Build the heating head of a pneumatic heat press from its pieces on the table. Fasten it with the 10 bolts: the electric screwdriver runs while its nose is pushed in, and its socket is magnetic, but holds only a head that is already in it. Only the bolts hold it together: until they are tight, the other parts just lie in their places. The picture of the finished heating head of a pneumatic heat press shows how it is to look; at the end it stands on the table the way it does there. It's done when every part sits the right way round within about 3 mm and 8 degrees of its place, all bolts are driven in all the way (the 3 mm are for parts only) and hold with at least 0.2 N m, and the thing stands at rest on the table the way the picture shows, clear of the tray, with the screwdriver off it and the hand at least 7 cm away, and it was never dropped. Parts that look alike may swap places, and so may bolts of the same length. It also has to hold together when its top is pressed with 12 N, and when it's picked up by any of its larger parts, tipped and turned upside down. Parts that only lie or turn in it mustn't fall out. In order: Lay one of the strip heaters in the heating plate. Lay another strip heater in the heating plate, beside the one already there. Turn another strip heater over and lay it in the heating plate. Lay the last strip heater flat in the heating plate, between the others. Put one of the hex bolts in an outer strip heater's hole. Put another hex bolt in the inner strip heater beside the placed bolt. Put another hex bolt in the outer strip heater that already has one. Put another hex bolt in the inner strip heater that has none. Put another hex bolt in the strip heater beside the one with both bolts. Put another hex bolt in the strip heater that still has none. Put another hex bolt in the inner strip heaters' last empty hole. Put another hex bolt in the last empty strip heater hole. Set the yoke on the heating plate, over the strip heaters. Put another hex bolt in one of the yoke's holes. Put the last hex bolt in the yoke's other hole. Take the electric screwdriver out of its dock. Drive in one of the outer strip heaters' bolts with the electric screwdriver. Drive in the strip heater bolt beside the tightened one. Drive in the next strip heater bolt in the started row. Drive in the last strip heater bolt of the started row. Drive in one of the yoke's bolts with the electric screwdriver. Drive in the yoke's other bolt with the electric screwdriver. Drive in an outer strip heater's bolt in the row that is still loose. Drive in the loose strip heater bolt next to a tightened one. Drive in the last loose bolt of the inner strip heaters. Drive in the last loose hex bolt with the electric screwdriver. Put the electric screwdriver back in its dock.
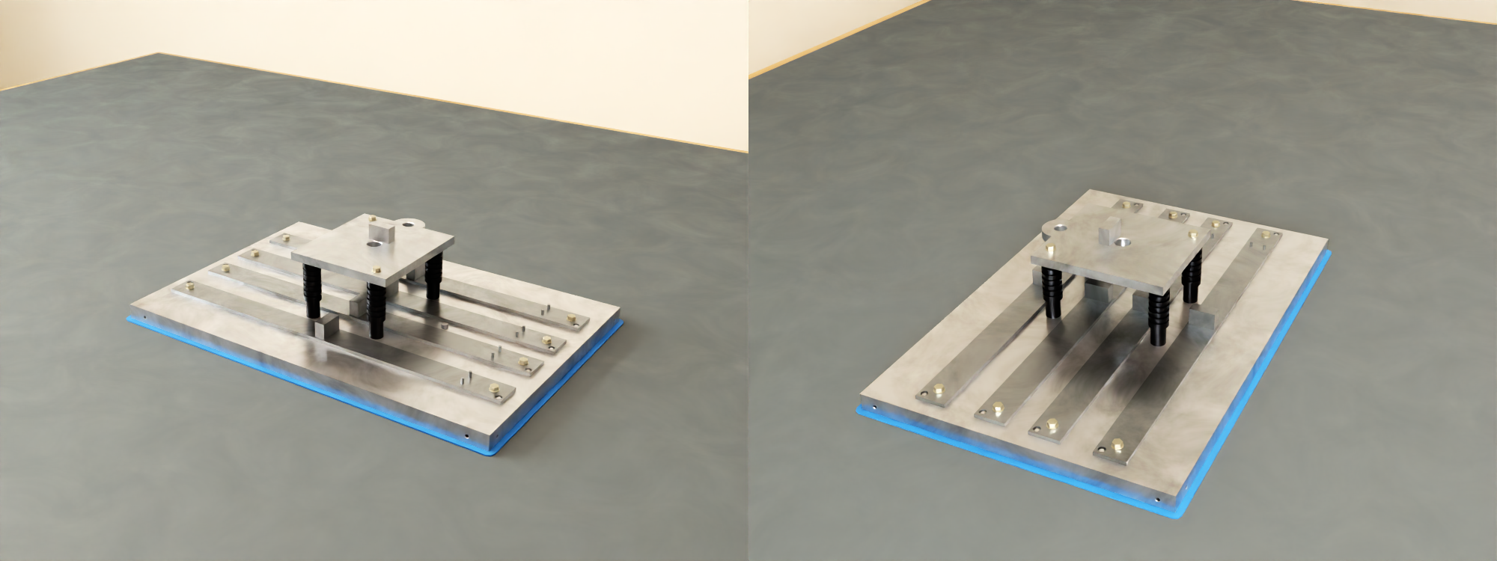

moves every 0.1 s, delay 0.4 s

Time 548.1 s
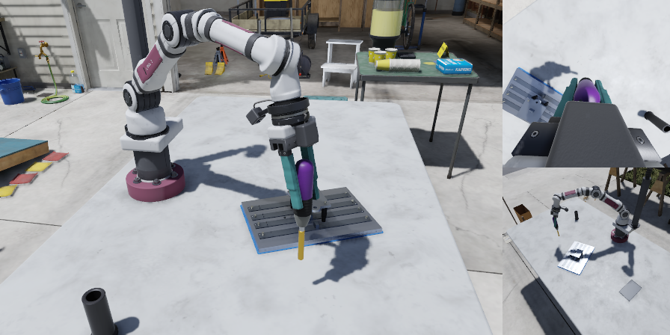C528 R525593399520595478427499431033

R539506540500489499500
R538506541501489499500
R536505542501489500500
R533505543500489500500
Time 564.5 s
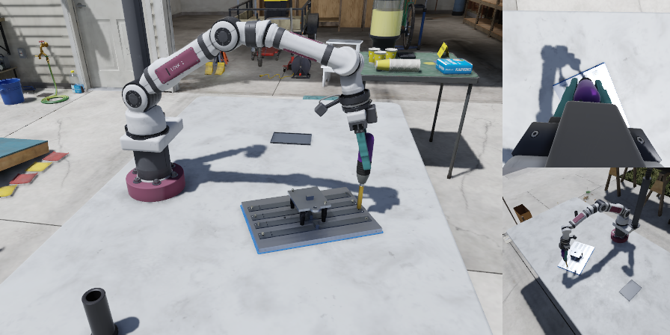C528 R571609463529595492472500404033

hold
hold
hold
hold
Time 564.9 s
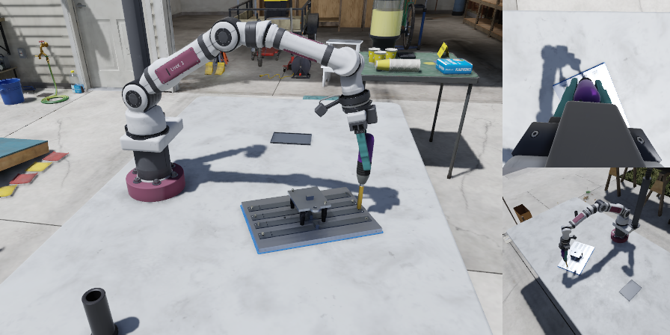C528 R571609463529595492472500404033

hold
hold
R499505500
hold
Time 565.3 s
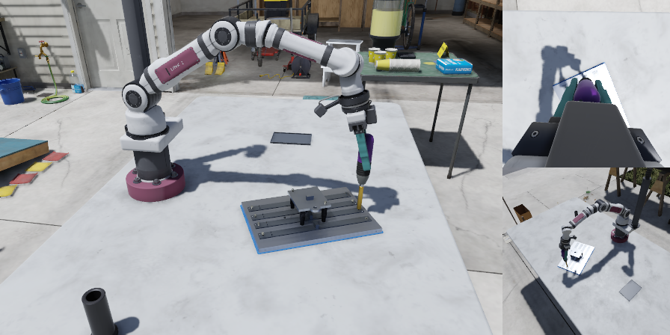C528 R571609463529595492472500404033

hold
hold
hold
hold
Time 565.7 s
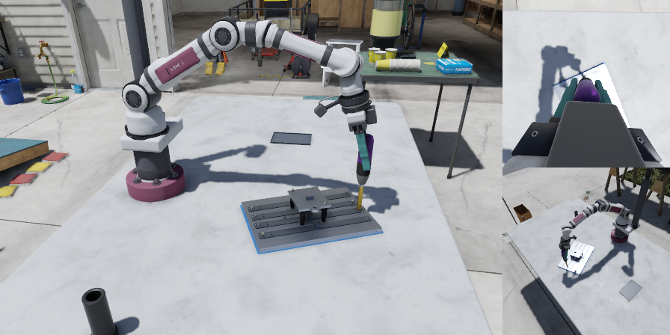C528 R571610463529595492472500404033

R500505500
R500505499
R499504499
hold
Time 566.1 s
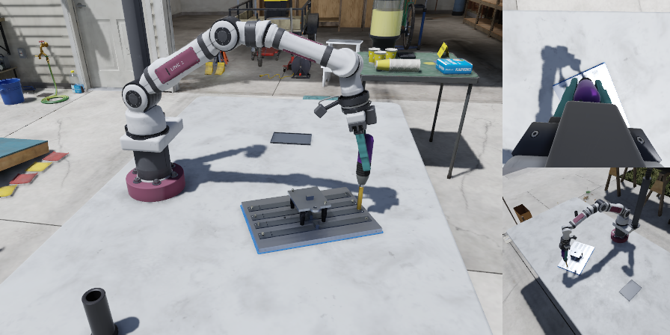C528 R571610463529595492472500404033

R499504500
hold
R500505500
hold
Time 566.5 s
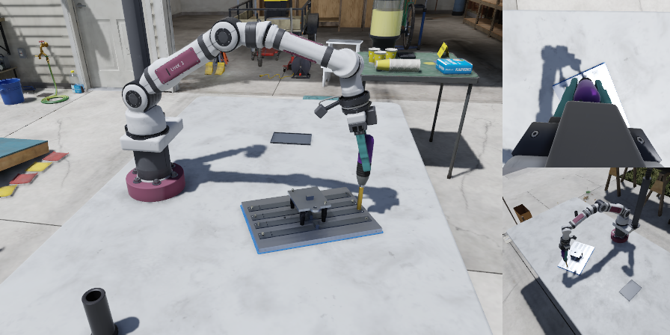C528 R571610463529595492472500404033

hold
hold
hold
R500505500
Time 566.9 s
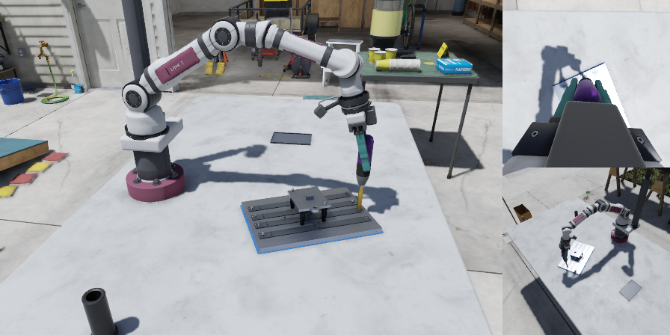C528 R571610463529595492472500404033

hold
hold
hold
hold
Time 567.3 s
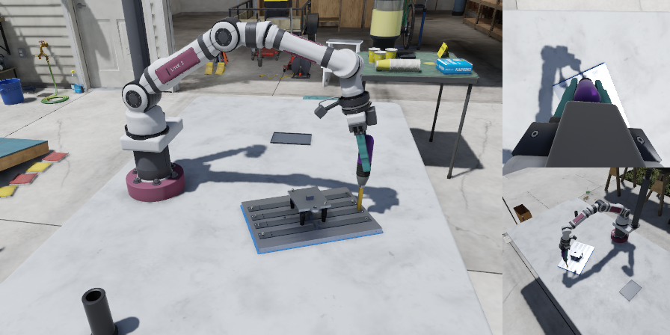C528 R571610463529595492472500404033

hold
R499504499
hold
hold
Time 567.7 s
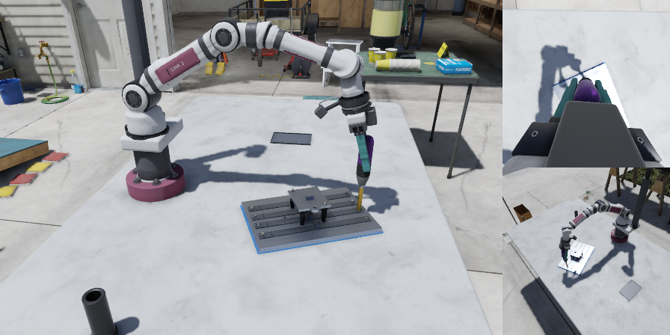C528 R571610463529595492473500404033

hold
hold
hold
hold
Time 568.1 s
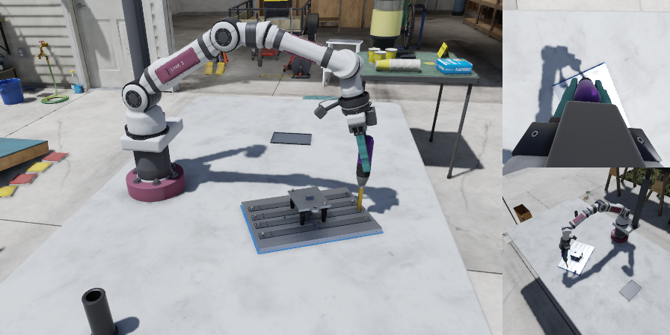C528 R571610463529595492472500404033

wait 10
R500502500
R500499500
R500494501
R499488502
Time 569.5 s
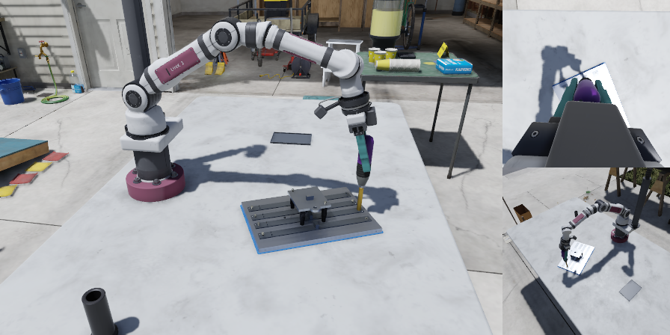C528 R571610463529595492472500404033

R497485508500499500500
R496487514500498500500
R496494518500497500500
R497499519500496500500
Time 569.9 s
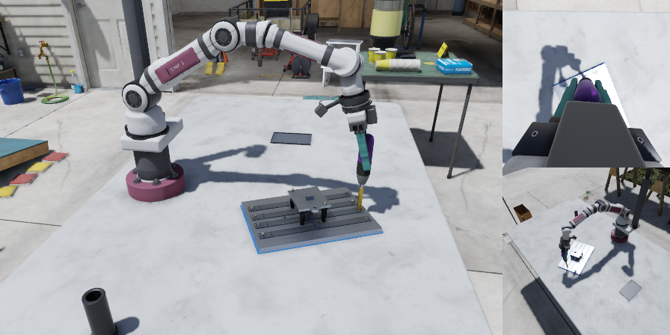C528 R571609463529595492472500404033

R497502514
R498503508
R499503503
R500502501
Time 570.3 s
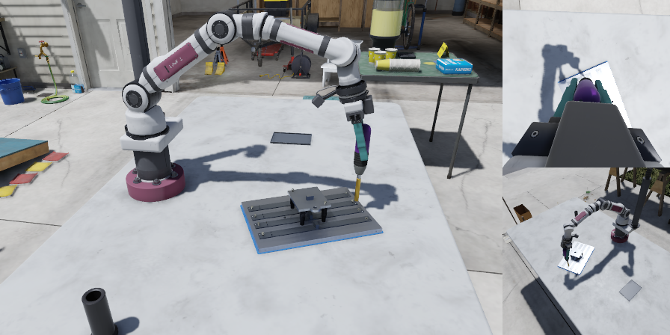C528 R570605467529595492474500404033

R500502500
R499503500
R499503500
R500502500
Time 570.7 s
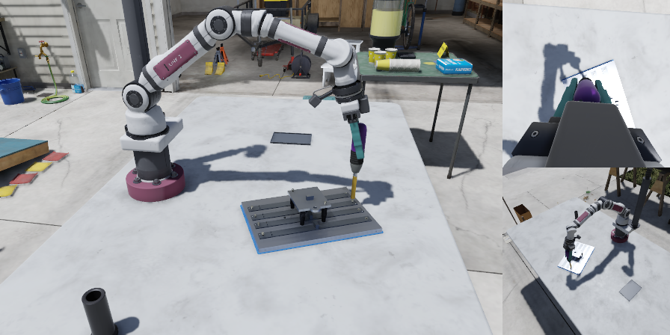C528 R569606473529595493477500403033

R500503500
R500505500
R500506500
R500507500
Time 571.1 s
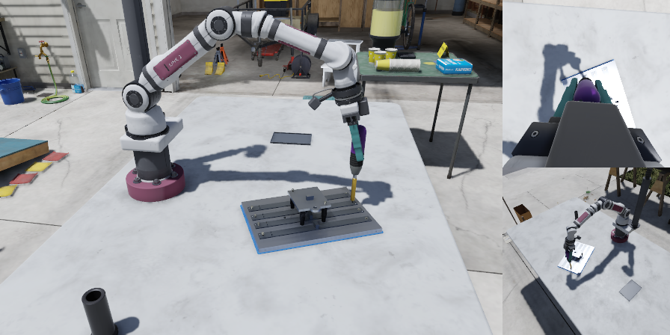C528 R569608473529595493477500403033

R500507500
R499507500
hold
R500504500
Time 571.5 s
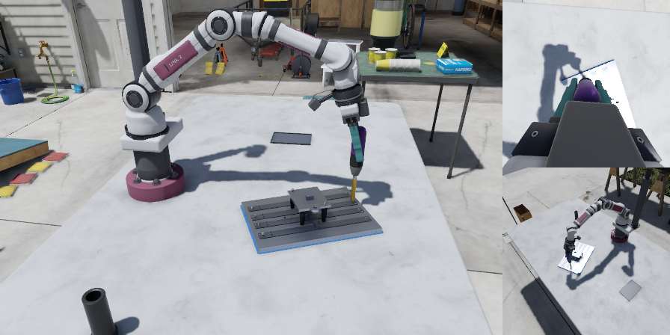C528 R569608473529595493477500403033

R500504500
hold
hold
hold
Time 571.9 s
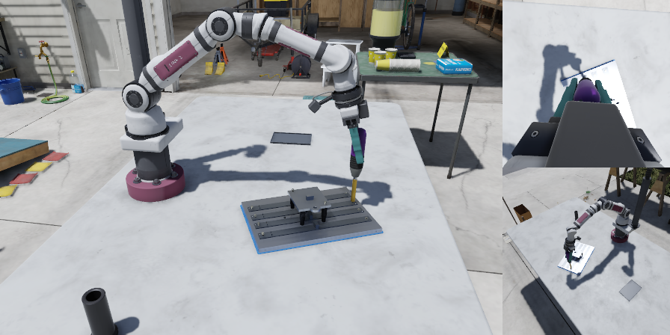C528 R569609473530595493477500403033

hold
hold
hold
hold
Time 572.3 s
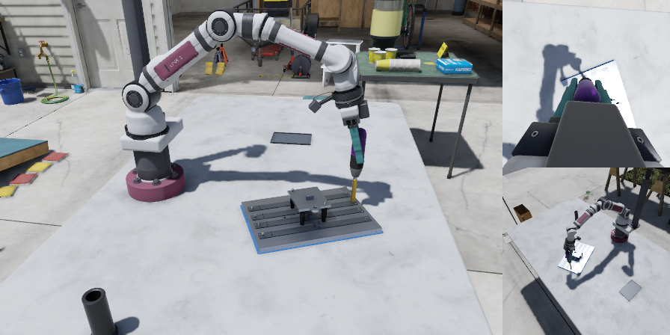C528 R569609473529595493477500403033

R500504500
hold
R500504500
hold
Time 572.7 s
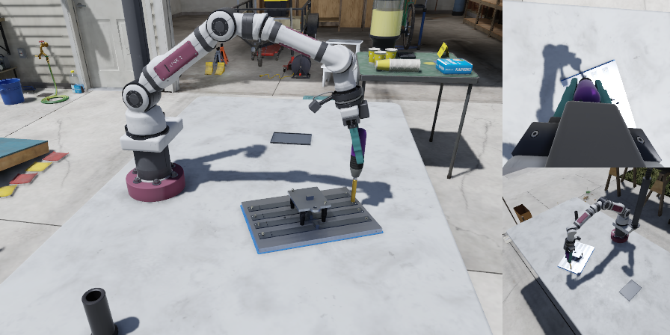C528 R569609473529595493477500403033

R500504500
hold
R500504500
hold
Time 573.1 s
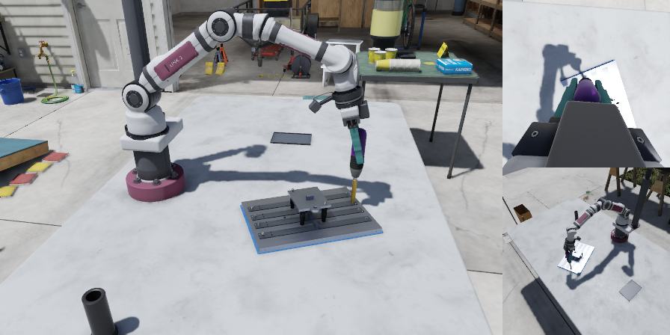C528 R569610473529595493477500403033

R500504500
hold
R500504500
hold
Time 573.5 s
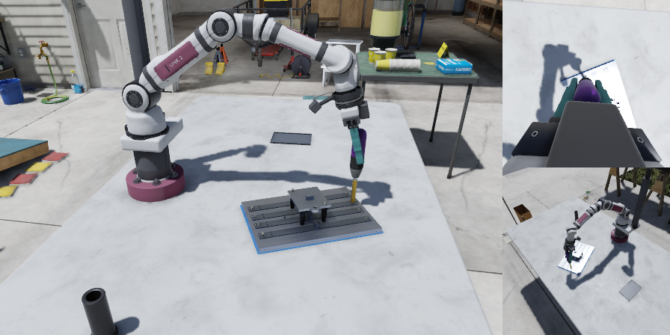C528 R569610473529595493477500403033

hold
R500504500
hold
R499504500
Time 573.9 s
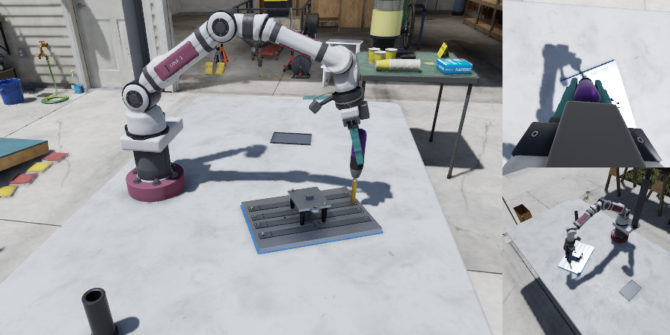C528 R569610473529595493477500403033

hold
R499504500
hold
R500505500
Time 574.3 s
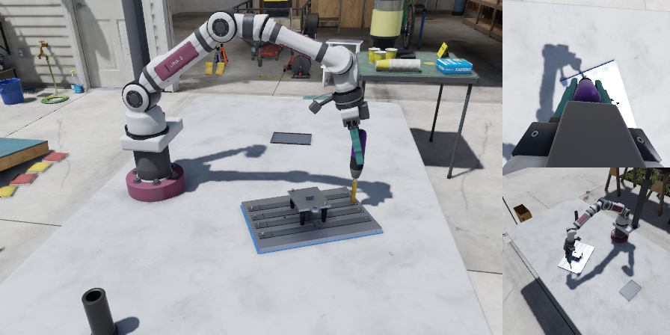C528 R569610473529595493477500403033

hold
hold
R499504500
hold
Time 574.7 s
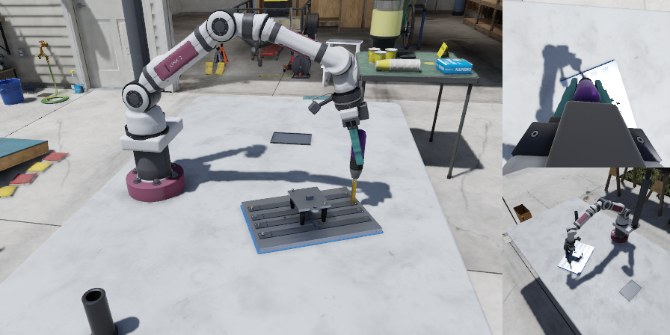C528 R569610473530595493477500403033

hold
hold
hold
hold
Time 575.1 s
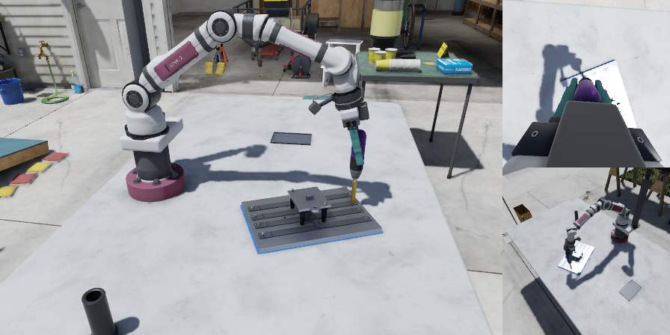C528 R569610473530595493477500403033

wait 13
R499503500
R499500500
R499495500
R500491500500499501500
R499487503
R498487508500499500500
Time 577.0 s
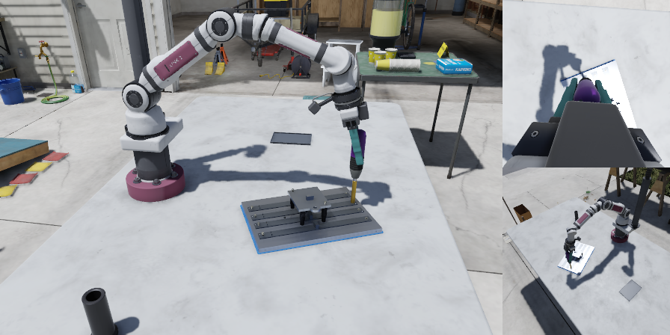C528 R569610473530595493477500403033

R497492514500497500500
R496496519500496500500
R496500519500496500500
R497501516500497500500
